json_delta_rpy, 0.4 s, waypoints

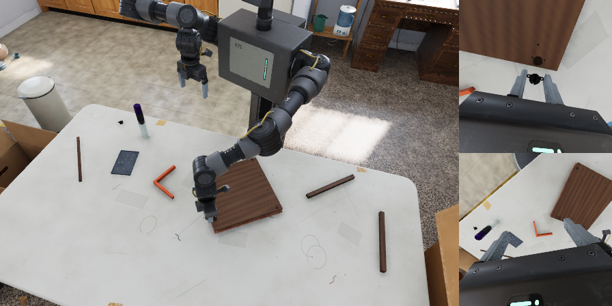R 369 -113 408, -1 1 -100, 0 100 1, 110. L 643 172 75, -1 0 -100, 56 83 0, 34. Base. Camera 1070 586 1166, -52 -38 -76, -60 80 1

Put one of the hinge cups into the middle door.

{"right": {"position": {"x": -0.3, "y": 1.2, "z": 0.2}}, "left": {"position": {"x": 0.6, "y": 0.9, "z": -3.2}, "rotation": {"roll": -0.2, "pitch": -0.2, "yaw": 0.0}, "grip": 0.23}}
